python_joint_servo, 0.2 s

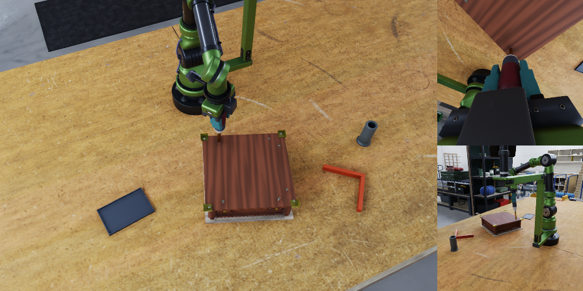R joints 1 1 -10 109 -21 93 -78, 303 -38 232, -11 13 -99, 59 -79 -17, 33. Camera 943 -341 1097, -53 24 -81, 41 91 1
arm.servo_j([0.023, 0.015, -0.179, 1.902, -0.375, 1.628, -1.361])
arm.gripper.move(0.033)

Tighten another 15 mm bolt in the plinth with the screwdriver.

arm.servo_j([0.050, 0.166, -0.194, 1.764, -0.409, 1.787, -1.469])
arm.gripper.move(0.025)
